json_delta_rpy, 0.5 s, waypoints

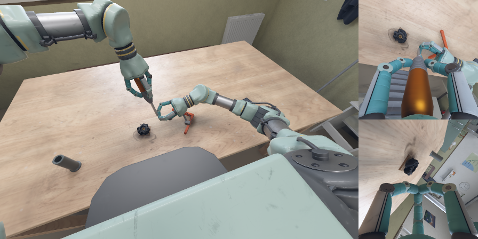R 474 -50 846, 0 93 -37, 0 37 93, 0, tips 0 -7 133, 6 4 133, -7 4 133. L 494 -25 996, -13 -14 -98, 76 -65 -1, 29, tips 0 23 146, 20 -10 145, -20 -10 145. Base. Camera 95 -26 1352, 54 -19 -82, -33 -94 0

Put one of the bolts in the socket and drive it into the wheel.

{"right": {"position": {"x": -0.3, "y": 1.4, "z": 3.6}, "thumb": {"thumb_x": 0.0, "thumb_y": 4.5, "thumb_z": -3.0}, "index": {"index_x": -5.6, "index_y": -3.7, "index_z": -4.0}, "middle": {"middle_x": 6.3, "middle_y": -2.8, "middle_z": -4.0}}, "left": {"position": {"x": 0.1, "y": 0.2, "z": 1.1}, "rotation": {"roll": 0.2, "pitch": 0.0, "yaw": -0.2}, "grip": 0.10, "thumb": {"thumb_x": 1.0, "thumb_y": -25.0, "thumb_z": -13.0}, "index": {"index_x": -26.0, "index_y": 21.8, "index_z": -21.0}, "middle": {"middle_x": 22.1, "middle_y": 15.9, "middle_z": -15.0}}, "base": {"forward": 0.0, "left": 0.1, "turn_left": 0.0}}
